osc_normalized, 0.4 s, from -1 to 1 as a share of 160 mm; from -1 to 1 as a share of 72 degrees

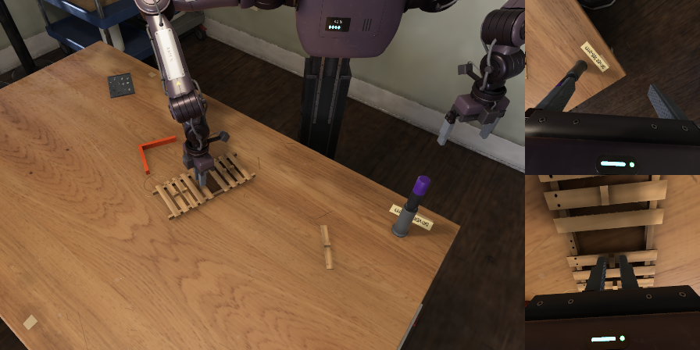R 344 -425 38, 4 -4 -100, 81 59 0, 20. L 400 281 293, 0 -1 -100, -24 97 -1, 110. Base. Camera 1144 -218 964, -66 -1 -75, -2 100 1

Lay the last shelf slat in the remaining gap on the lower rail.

[0.017, 0.023, 0.138, 0.000, 0.000, 0.028, 0.64, 0.000, 0.000, 0.000, 0.000, 0.000, 0.000, -1.00, 0.000, 0.000, 0.000]
